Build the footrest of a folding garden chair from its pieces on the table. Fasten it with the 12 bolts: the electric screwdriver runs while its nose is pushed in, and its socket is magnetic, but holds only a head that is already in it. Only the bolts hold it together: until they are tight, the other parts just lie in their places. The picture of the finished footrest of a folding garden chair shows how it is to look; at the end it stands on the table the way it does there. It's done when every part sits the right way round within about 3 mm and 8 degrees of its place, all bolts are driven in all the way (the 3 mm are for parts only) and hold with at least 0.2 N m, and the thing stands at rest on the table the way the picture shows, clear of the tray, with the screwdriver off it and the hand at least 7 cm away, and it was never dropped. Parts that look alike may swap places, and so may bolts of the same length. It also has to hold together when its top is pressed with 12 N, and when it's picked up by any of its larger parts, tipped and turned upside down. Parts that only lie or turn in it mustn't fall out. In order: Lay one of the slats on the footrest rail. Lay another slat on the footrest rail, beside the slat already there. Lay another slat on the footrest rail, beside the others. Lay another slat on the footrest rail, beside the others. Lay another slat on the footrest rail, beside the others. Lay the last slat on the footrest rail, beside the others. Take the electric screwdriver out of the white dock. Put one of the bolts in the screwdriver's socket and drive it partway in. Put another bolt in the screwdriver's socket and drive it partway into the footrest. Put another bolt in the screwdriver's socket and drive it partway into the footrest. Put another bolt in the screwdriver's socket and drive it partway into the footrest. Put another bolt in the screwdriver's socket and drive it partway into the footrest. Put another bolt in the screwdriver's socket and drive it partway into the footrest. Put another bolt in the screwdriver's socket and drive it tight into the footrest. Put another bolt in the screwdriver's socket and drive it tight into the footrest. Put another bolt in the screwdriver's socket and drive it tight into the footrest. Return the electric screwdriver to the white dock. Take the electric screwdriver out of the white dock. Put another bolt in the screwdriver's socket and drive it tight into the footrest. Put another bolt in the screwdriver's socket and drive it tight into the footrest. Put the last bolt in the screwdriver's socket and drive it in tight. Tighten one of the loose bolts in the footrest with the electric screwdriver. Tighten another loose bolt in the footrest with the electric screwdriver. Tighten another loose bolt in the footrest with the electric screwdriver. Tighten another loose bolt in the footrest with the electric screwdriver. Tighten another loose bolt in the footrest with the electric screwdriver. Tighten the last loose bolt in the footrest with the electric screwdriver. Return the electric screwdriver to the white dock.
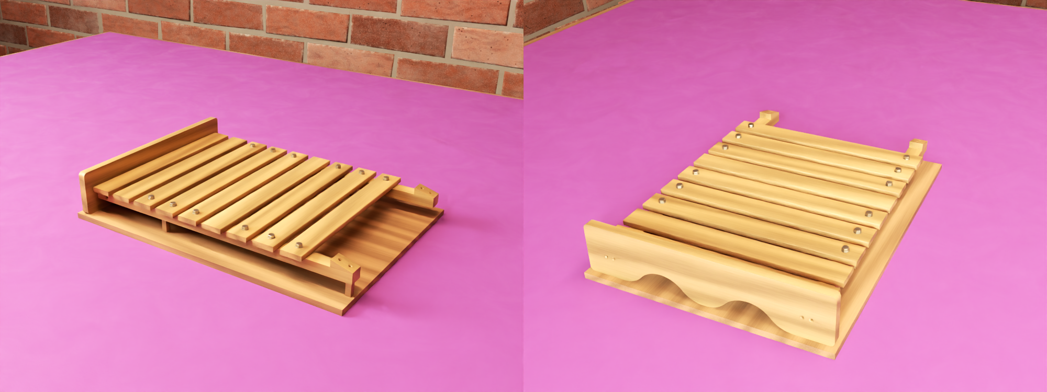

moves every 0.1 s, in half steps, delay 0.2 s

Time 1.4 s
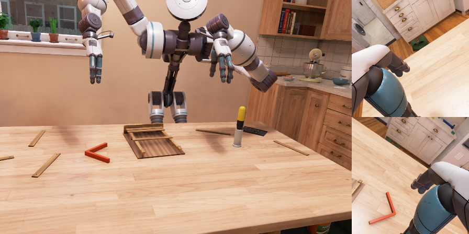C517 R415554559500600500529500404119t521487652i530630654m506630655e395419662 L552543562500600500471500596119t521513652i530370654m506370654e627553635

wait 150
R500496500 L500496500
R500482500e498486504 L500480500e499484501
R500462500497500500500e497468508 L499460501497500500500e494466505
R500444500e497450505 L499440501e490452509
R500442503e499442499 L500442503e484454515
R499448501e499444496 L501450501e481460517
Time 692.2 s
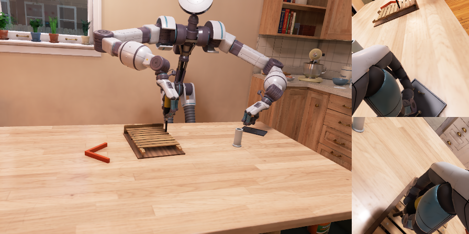C517 R497600594486599506558513420019t522539652i534578654m509580653e395519674 L621628653490599514582500558000t524450633i528435635m509446588e682548761

R502504496
hold
R501508499
R500510500
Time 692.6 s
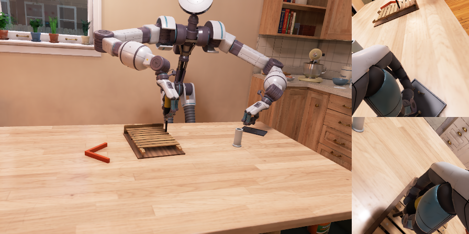C517 R497600594486599507558514420019t522539652i534577654m509580653e396520673 L621628653490599514582500558000t524450633i528435635m509446588e682548761

R499510501
R499510501
hold
hold
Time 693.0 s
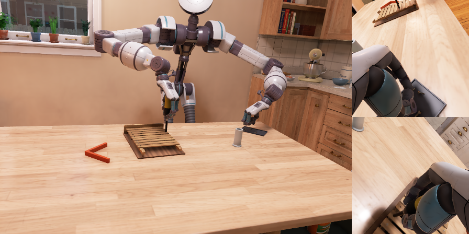C517 R497601594486599507558514420019t522539652i534577654m509580653e396520673 L621628653490599514582500558000t524450633i528435635m509446588e682548761

hold
hold
hold
hold
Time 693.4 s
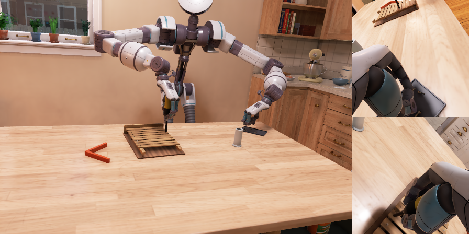C517 R497601594486599507558514420019t522539652i534577654m509580653e396520673 L621628653490599514582500558000t524450633i528435635m509446588e682548761

hold
hold
hold
hold
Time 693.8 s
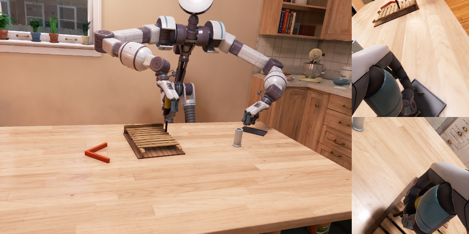C517 R497601594486599507558514420019t522539652i534577654m509580653e396520673 L621628653490599514582500558000t524450633i528435635m509446588e682548761

hold
hold
hold
hold
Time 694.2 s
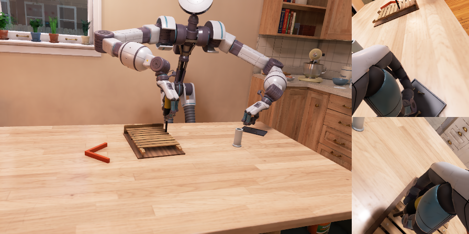C517 R497601594486599507558514420019t522539652i534577654m509580653e396520673 L621628653490599514582500558000t524450633i528435635m509446588e682548761

R500506500
hold
hold
R500506500
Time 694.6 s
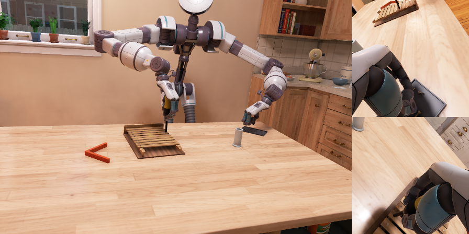C517 R497601594486599507558514420019t522539652i534577654m509580653e396520673 L621628653490599514582500558000t524450633i528435635m509446588e682548761

hold
hold
hold
R500506500
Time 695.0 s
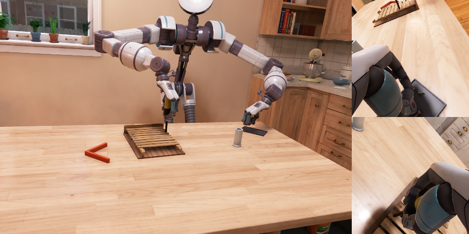C517 R497601594486599507558514420019t522539652i534577654m509580653e396520673 L621628653490599514582500558000t524450633i528435635m509446588e682548761

Ri499492498
hold
R499508501
hold
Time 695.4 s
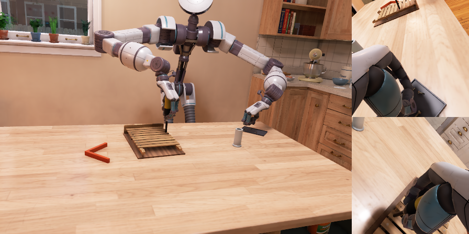C517 R497601594486599507558514420019t522539652i534577654m509580653e396520673 L621628653490599514582500558000t524450633i528435635m509446588e682548761

hold
hold
hold
R500506500
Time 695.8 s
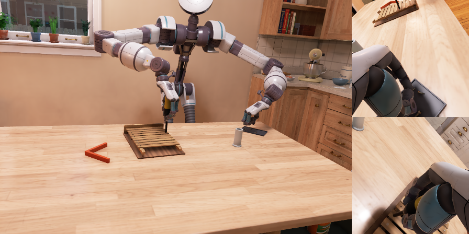C517 R497601594486599507558514420019t522539652i534577654m509580653e396520673 L621628653490599514582500558000t524450633i528435635m509446588e682548761

hold
R501508499
hold
hold
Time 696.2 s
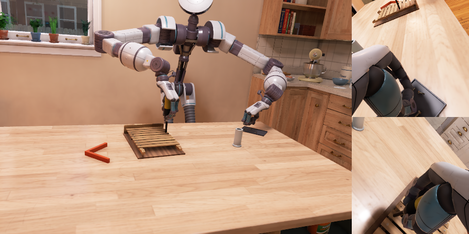C517 R497602594486599507558514420019t522539652i534577654m509580653e396520673 L621628653490599514582500558000t524450633i528435635m509446588e682548761

hold
hold
Rt508524493i498495499m498485495
Rt511524493i498497499
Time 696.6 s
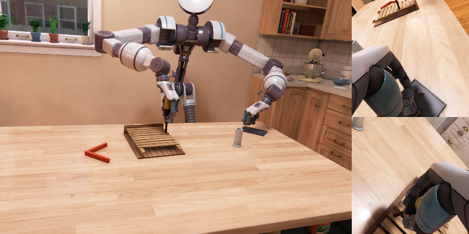C517 R498602594486599507559514420019t516539652i534574654m510581653e396520673 L621628653490599514582500558000t524450633i528435635m509446588e682548761

Ri498495498
Ri499493497
hold
hold
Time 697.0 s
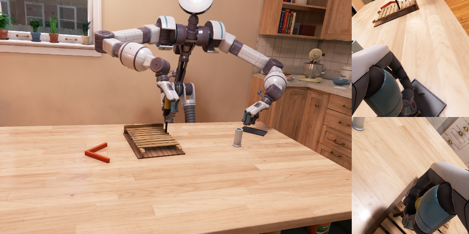C517 R497602594486599507559514420019t521539653i533577654m508580654e396520673 L621628653490599514582500558000t524450633i528435635m509446588e682548761

hold
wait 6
R500504500
R500500500
R500496500i498492498
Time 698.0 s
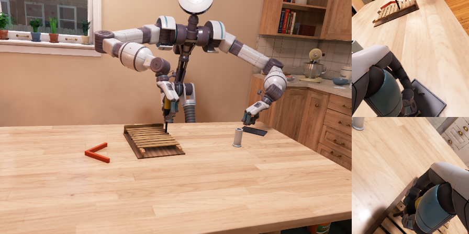C517 R497602594486599507558514420019t522539653i534577654m508580654e396520673 L621628653490599514582500558000t524450633i528435635m509446588e682548761

R500496500
R500496500
hold
Rt503523492
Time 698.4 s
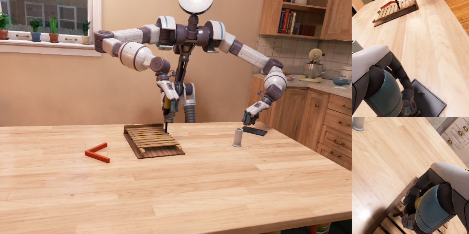C517 R497601594486599507558514420019t522539653i534577654m508580654e396520673 L621628653490599514582500558000t524450633i528435635m509446588e682548761

hold
hold
hold
hold
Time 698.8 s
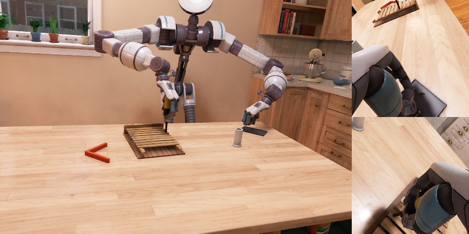C517 R497601594486599507558514420019t522539653i534578654m508580654e396520673 L621628653490599514582500558000t524450633i528435635m509446588e682548761

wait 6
Rt502523492
hold
hold
R501498501499500499500
hold
R500498500
hold
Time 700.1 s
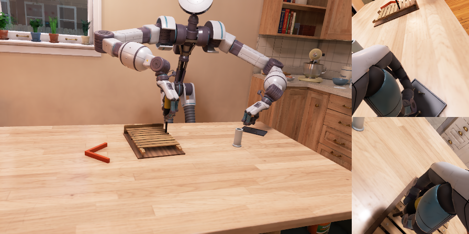C517 R497601594486599507559514420019t522539653i533577654m508580654e396520673 L621628653490599514582500558000t524450633i528435635m509446588e682548761

hold
hold
hold
hold
hold
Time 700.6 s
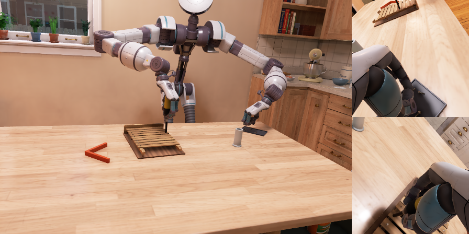C517 R497601594486599507559514420019t522539653i533577654m508580654e396520673 L621628653490599514582500558000t524450633i528435635m509446588e682548761

hold
hold
hold
hold
Rt502523492
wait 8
Rt501523492
hold
hold
hold
Rm500486494
hold
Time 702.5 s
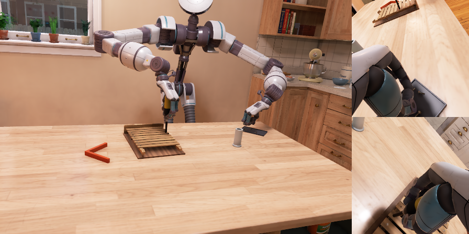C517 R497601594486599507558514420019t522539653i533577654m509580654e396520673 L621628653490599514582500558000t524450633i528435635m509446588e682548761

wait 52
Rt501523492
hold
hold
hold
hold
hold
hold
hold
hold
hold
hold
hold
hold
L506498495500498503500
L515496487498496504500
L529496472497494505500
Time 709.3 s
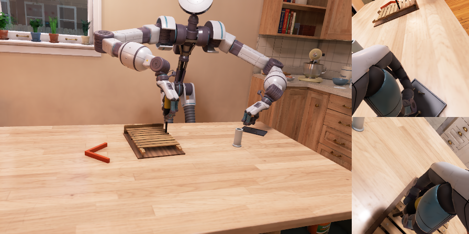C517 R497601594486599507559514420019t522539653i533577654m509580654e396520673 L621628653490598514581501558000t524450633i528435635m509446588e682548761

L541496458494494505500
L551500449494492508500e491506481
L553504448494492508500
L544506459494492505500
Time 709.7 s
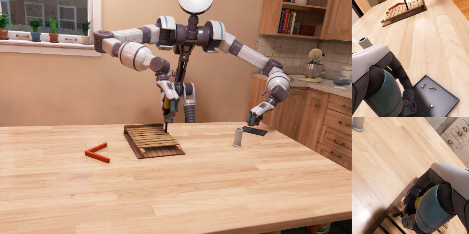C517 R497601594486599507559514420019t522539653i533577654m509580654e396520673 L628627645484598510579506561000t524450633i528435635m509446588e681549759

L526506475496494504500
L512504489
hold
hold
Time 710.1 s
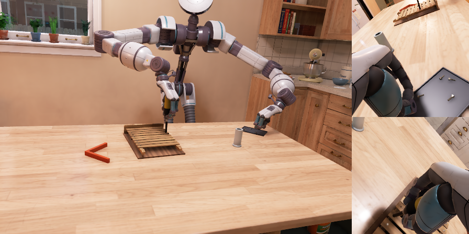C517 R497601594486599507558514420019t522539653i533577654m509580654e396520673 L635628639480598507576510564000t524450633i528435635m509446588e679551756

L500500500
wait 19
Rt500523492
Rm500486493
hold
